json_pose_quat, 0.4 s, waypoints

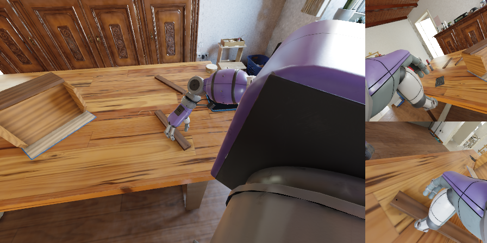R 390 -378 44, 0 0 -100, 33 95 0, 61, tips 15 9 124, 24 84 126, 7 85 125, -10 40 66. L 538 350 340, 52 -13 -85, -85 0 -52, 59, tips 15 -10 124, 24 -84 125, 6 -84 125, -10 -40 66. Base. Head -53 47. Camera 135 -64 550, 41 -55 -73, -80 -60 0
{"right": {"position": [0.390, -0.378, 0.044], "rotation": [0.001, 0.165, 0.986, 0.001], "gripper": 0.061, "thumb": [0.015, 0.009, 0.124], "index": [0.024, 0.084, 0.126], "middle": [0.007, 0.085, 0.125], "ring": [-0.010, 0.040, 0.066]}, "left": {"position": [0.538, 0.350, 0.340], "rotation": [0.147, -0.667, 0.692, -0.235], "gripper": 0.059, "thumb": [0.015, -0.010, 0.124], "index": [0.024, -0.084, 0.125], "middle": [0.006, -0.084, 0.125], "ring": [-0.010, -0.040, 0.066]}, "base": [0.000, 0.000, 0.000], "head": [-0.931, 0.817]}

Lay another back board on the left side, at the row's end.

{"right": {"position": [0.389, -0.379, 0.016]}, "left": {"thumb": [0.015, -0.009, 0.125], "index": [0.024, -0.084, 0.126], "ring": [-0.010, -0.041, 0.066]}}
